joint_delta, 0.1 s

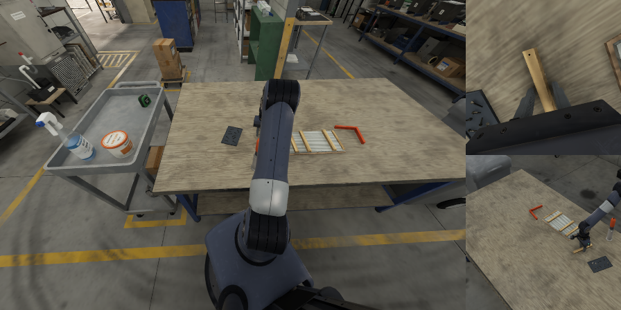R joints 33 60 61 0 59 4, 541 -315 14, 0 0 -100, -60 -80 0, 37. Torso joints 430. Base. Camera 9 121 688, 55 -25 -80, -42 -91 0

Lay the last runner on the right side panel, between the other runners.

R500502500500499500503 B500500500
